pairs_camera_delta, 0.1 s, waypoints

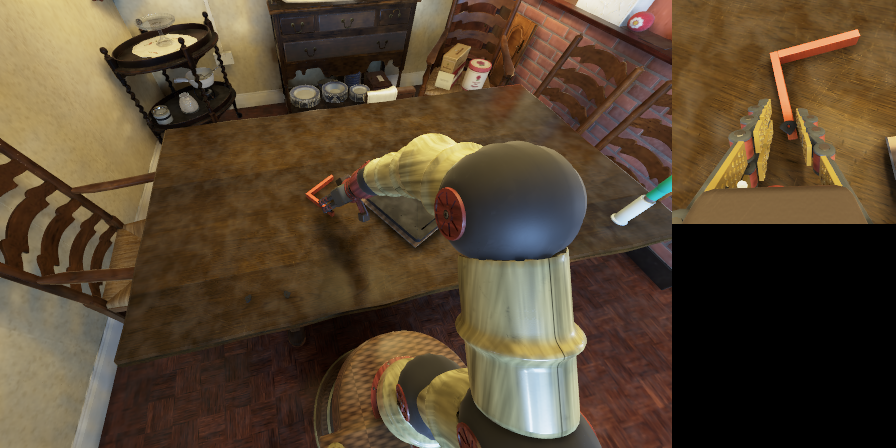R -22 -69 891, -41 14 90, 80 -42 43, 28. Base. Camera 1511, 0 -57 -82

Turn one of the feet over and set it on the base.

position x=-1 y=+3 z=+1 rotation rx=-9.6 ry=+7.2 rz=+4.1 | base forward=+0 left=+1 turn_left=+0.0
